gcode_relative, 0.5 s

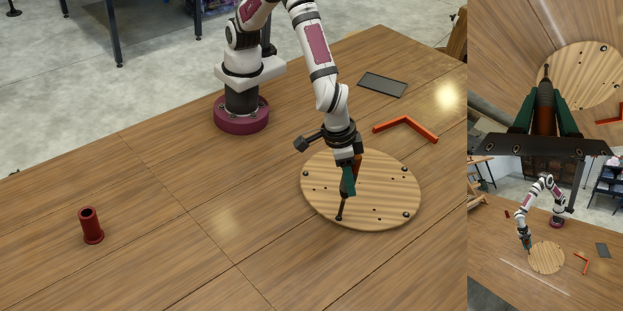R 473 -60 131, 19 24 -95, -77 63 0, 32. Camera 895 -709 867, -59 45 -67, 60 80 1

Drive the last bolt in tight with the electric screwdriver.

G91 G1 X-0.1 Y0.2 Z-5.4 A0.0 B0.0 C0.0 S0.4
